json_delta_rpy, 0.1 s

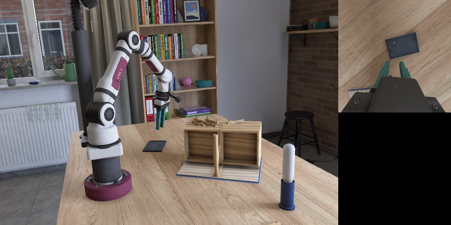R 275 311 126, -11 15 -98, 69 72 3, 28. Camera -18 -1036 523, 24 94 -23, 96 -26 -6

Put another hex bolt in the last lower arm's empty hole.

{"arm": {"position": {"x": -2.5, "y": 2.3, "z": -12.0}, "rotation": {"roll": -0.5, "pitch": -0.4, "yaw": 3.9}}}
